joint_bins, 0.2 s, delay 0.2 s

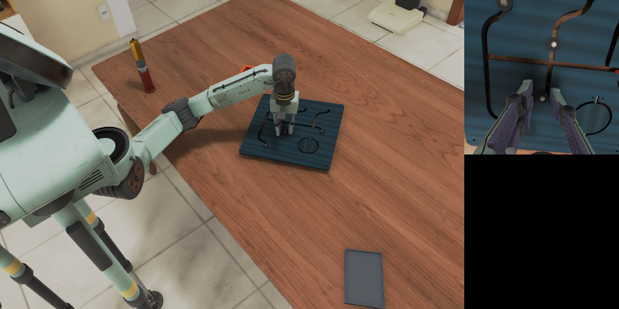R joints -41 68 64 91 -67 -115 -81, 781 10 42, 0 0 -100, 65 -76 0, 26. Torso joints 610. Base. Camera 178 -700 1014, 31 57 -76, 80 -58 -11

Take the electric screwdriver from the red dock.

127 132 132 127 123 131 126 66 130 128 128 128
